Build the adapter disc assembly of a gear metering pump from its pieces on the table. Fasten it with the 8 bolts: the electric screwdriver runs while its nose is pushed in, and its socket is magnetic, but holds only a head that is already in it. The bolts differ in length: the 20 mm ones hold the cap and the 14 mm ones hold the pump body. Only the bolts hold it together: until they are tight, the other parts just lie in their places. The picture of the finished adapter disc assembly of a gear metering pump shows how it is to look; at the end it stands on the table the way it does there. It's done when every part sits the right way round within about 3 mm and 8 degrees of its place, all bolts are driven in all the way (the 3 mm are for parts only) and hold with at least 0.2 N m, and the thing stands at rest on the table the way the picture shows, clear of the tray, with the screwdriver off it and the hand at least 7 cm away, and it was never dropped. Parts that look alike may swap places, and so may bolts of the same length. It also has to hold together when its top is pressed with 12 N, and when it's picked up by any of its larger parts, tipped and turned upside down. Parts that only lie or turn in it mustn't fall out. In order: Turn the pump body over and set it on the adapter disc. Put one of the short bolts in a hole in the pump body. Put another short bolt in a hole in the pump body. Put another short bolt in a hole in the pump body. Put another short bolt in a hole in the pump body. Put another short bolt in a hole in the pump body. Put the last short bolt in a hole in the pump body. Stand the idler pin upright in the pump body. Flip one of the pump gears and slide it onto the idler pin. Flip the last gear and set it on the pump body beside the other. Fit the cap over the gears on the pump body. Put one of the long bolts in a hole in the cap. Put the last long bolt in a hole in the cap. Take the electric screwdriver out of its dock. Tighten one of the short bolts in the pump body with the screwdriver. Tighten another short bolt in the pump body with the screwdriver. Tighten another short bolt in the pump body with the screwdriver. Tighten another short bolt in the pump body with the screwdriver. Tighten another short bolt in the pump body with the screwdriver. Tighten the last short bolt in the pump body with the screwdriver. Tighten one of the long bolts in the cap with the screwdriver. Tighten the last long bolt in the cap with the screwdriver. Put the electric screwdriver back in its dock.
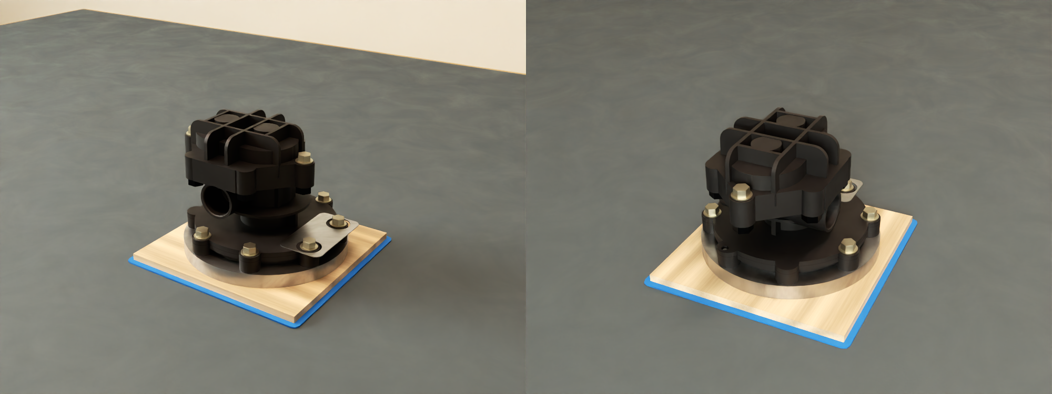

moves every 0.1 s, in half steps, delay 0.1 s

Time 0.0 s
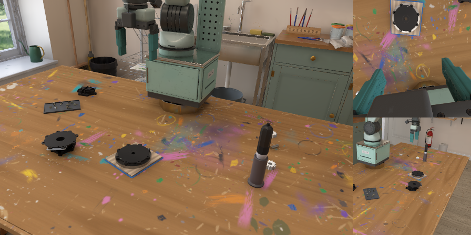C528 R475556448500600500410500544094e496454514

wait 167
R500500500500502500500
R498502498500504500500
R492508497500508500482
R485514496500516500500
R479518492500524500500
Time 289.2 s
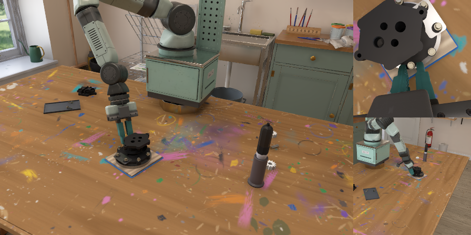C528 R465629446519591463410501457016e426509506

R497464506500502500500
R503452508504504498500
R509442509508508495510
R519440510513512493500
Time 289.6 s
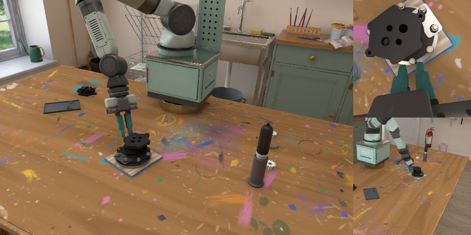C528 R465622447519591463409502458016e431499506

R527442511519514488500
R539446504521518486500
R546456501521524486500
R559472502525524485500
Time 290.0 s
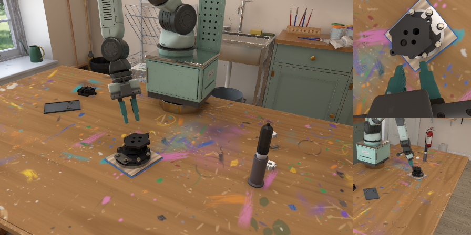C528 R470609449523593472406514470026e457478494

R567488503525524485500
R577502502523524485500
R581512503522524483500
R585518503525526485500
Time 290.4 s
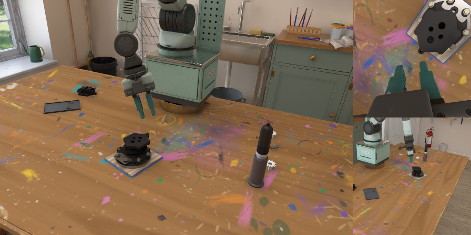C528 R485605449529594483405528491026e477473485

R583518503525526487500
R585516505525526485500
R583516507523524487500
R585516507525524487500
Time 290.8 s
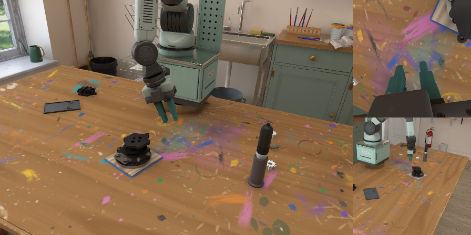C528 R503609450538592494409538516026e487477478

R585516507525524487500
R583514509525524489500
R584516511527524489500
R579516509527524489500e548526475
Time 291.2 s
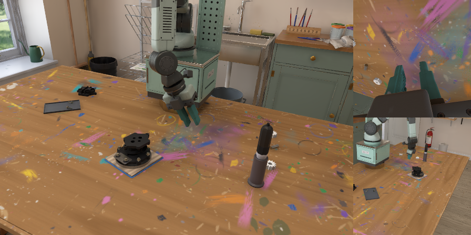C528 R520612452544590503416540537026e497482471

R577514504527522489500
R576512498529520489500
R576512492529520489500
R577512488529520489500
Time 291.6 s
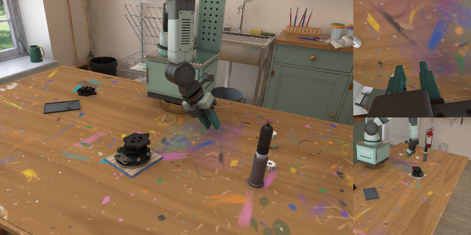C528 R540616453554583514429535561026e507488466

R579512487529518489500
R579512487531518491500
R579514489531518491500
R582512491531518491500
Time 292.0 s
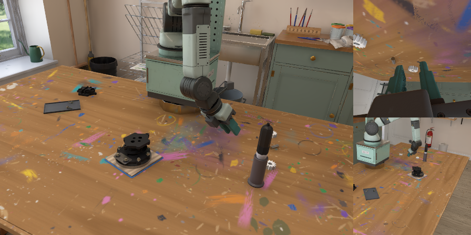C528 R557618451562574524441524577026e515497461

R580512491531516491500
R570514492527514493500
R558516496524512495500
R544518497518508496500
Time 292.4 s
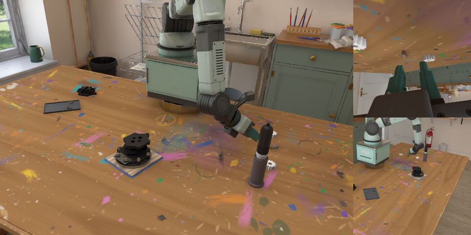C528 R574621449570564533452508587026e521508457

R528518499512504497500e517532494
R514512500
R504508500
R500504500500502500500
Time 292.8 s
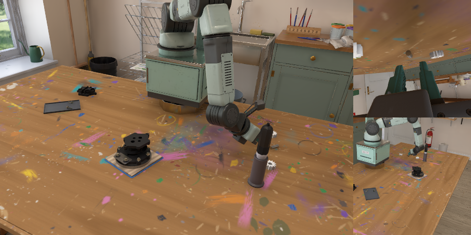C528 R581625449572559536455500589026e525515455

R500502500
hold
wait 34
R502500500
R506500501
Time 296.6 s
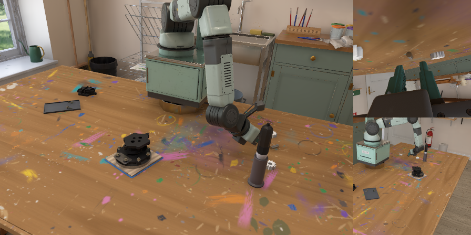C528 R581625449573559536456500590026e525515455

R515502506498498502500
R525506509496498504500
R536508512496496504500
R538510514497496506500
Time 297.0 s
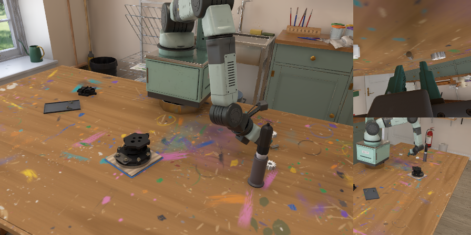C528 R584626450572560536455500589026e528515456

R536512514
R529516509498498504500
R519518506
R508518503
